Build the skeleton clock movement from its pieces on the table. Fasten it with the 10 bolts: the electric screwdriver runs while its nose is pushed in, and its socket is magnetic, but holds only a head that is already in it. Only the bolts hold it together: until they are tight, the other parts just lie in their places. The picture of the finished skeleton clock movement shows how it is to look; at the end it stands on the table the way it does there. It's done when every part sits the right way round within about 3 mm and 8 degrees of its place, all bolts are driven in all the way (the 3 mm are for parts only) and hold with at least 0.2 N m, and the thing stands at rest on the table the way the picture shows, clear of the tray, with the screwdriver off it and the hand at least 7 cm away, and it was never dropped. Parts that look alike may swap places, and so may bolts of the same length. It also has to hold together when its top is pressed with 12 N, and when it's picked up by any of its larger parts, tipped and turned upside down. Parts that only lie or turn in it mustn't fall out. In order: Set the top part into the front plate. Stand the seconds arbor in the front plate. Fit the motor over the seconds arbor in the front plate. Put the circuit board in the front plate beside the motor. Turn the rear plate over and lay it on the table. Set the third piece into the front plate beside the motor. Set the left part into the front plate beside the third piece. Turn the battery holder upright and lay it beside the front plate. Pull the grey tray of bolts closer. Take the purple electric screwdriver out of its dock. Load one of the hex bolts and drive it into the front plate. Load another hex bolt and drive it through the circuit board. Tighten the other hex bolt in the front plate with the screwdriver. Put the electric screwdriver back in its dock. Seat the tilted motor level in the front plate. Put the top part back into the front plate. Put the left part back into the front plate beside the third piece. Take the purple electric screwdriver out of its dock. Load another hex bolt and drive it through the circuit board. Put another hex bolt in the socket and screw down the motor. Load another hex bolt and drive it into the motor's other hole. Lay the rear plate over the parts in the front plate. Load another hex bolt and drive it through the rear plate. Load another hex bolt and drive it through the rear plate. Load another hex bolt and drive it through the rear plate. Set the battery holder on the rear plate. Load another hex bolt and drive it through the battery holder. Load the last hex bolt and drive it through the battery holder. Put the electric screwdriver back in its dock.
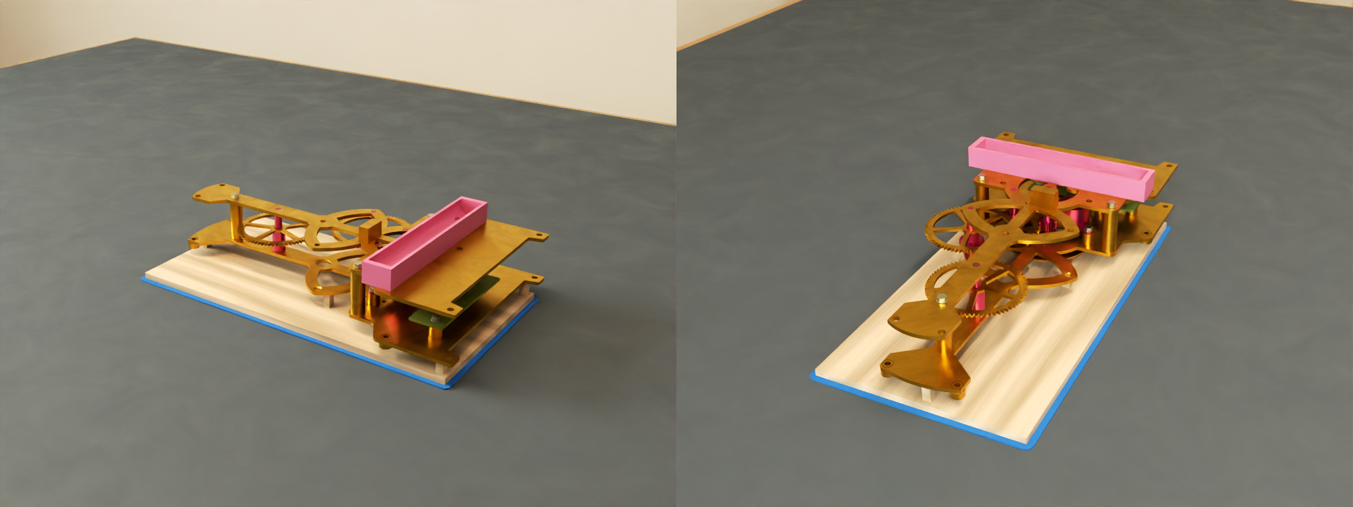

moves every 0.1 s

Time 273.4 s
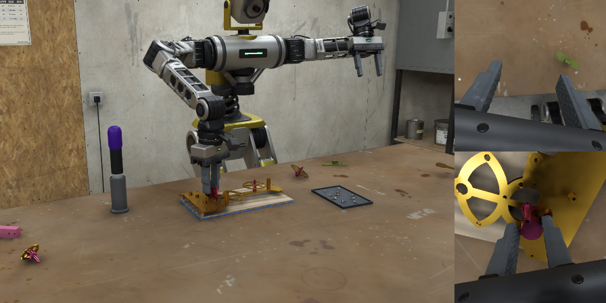C514 R489604542499600501444500417027e452521596 L621540654511591459403500476062e636519740

R499489499
R499484500
R499481501
R500480500
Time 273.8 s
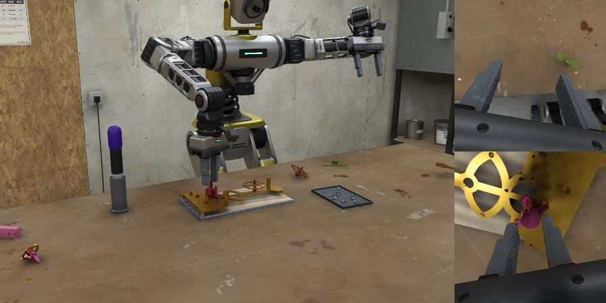C514 R489598542499600501444500417027e450518597 L621540654510591459403500476062e636519740

R500482499
R500485499
R501489500501500500533
R501494500
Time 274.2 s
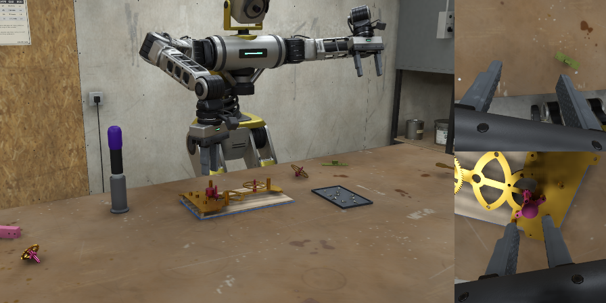C514 R489591542499600502444500417029e449515597 L621540654511591459403500476062e636519740

hold
hold
hold
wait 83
R502496502500500500464
